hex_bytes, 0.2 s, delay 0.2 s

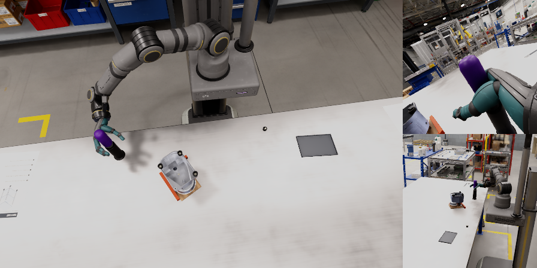R -351 728 335, 76 30 -58, -60 -1 -80, 62, tips 13 2 105, 18 76 105, 4 77 105. Base. Camera 870, -4 89 46, 100 4 0

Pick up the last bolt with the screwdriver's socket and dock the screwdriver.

80080080080080080072B7F56F881080A8BB80280084C810800800800
